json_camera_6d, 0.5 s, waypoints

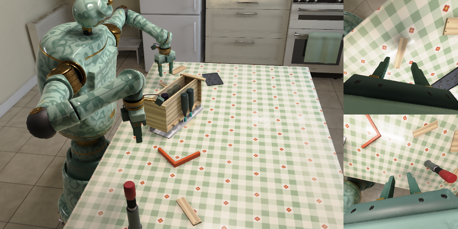R -117 73 1214, 4 84 54, 30 51 -81, 33. L -33 -236 1994, 4 84 54, 82 -33 47, 58. Base. Camera 1723, -4 -84 -54
{"right": {"position": [-0.117, 0.073, 1.214], "rotation": [0.953, -0.194, 0.232, 0.300, 0.507, -0.808], "gripper": 0.033}, "left": {"position": [-0.033, -0.236, 1.994], "rotation": [-0.576, -0.419, 0.702, 0.817, -0.335, 0.470], "gripper": 0.058}, "base": [0.000, 0.000, 0.000]}

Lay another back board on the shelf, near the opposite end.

{"right": {"position": [-0.117, 0.073, 1.214], "rotation": [0.953, -0.193, 0.233, 0.300, 0.507, -0.808], "gripper": 0.033}, "left": {"position": [-0.043, -0.219, 2.029], "rotation": [-0.560, -0.427, 0.710, 0.828, -0.327, 0.456], "gripper": 0.058}, "base": [0.000, 0.000, 0.000]}
